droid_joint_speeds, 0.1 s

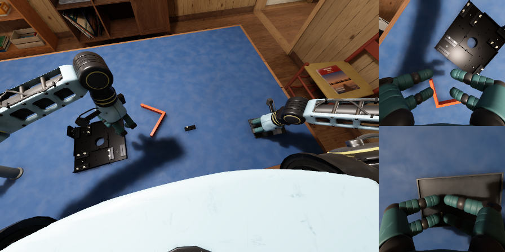R joints 12 96 -58 123 54 -41 142, 323 -397 764, 21 -2 -98, -9 -100 0, 6, tips 19 -11 109, 19 11 109, -19 11 109, -19 -11 109. L joints 72 46 -79 116 81 -105 -70, 380 174 911, -14 16 -98, 76 65 0, 25, tips 19 21 109, 19 -21 109, -19 -22 109, -19 21 109. Torso joints 690. Base. Camera 113 -15 1369, 43 -10 -90, -22 -97 0

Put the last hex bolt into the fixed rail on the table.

[-0.02, -0.02, -0.02, -0.04, -0.03, 0.03, 0.00, 0.95, 0.000, 0.000, 0.000, 0.000, 0.000, 0.000, 0.000, 0.000, 0.000, 0.000, 0.000, 0.000, 0.00, 0.00, 0.00, 0.00, 0.00, 0.00, 0.00, 0.78, 0.000, 0.000, 0.000, 0.000, 0.000, 0.000, 0.000, 0.000, 0.000, 0.000, 0.000, 0.000, 0.000, 0.000, 0.000, 0.00]
